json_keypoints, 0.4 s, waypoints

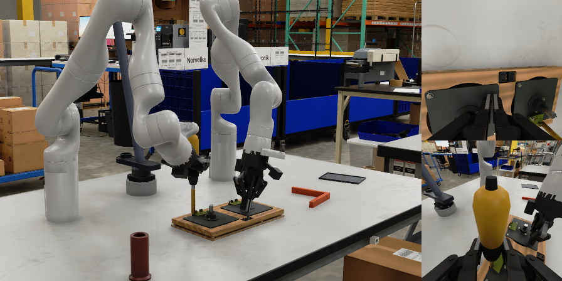R 361 -109 924, -44 76 -48, 87 50 0, 30. L 439 26 812, 0 -26 -97, 0 -97 26, 4. Camera 1469 -1156 1275, -69 70 -18, 71 71 1
{"right": {"points": [413.2, -201.0, 980.8, 338.9, -122.0, 923.5, 382.5, -96.9, 923.7]}, "left": {"points": [438.3, 57.4, 927.8, 438.8, 14.7, 815.0, 438.8, 37.6, 808.9]}}

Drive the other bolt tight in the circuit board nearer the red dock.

{"right": {"points": [415.8, -196.4, 998.0, 354.6, -110.1, 940.5, 372.0, -100.1, 940.5]}, "left": {"points": [436.7, 57.4, 922.1, 436.9, 13.4, 809.7, 436.9, 39.7, 802.7]}}
